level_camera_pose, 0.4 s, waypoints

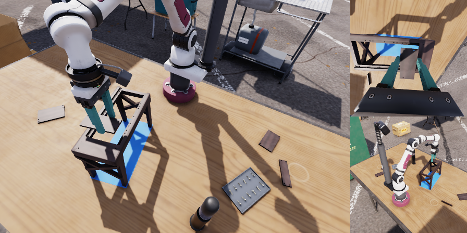R -162 383 301, 4 100 -4, -25 -3 -97, 46. Camera 619, 5 76 65, 100 -7 0
R459596325504600496475497403046

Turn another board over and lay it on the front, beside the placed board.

R462601323500600499476499403040
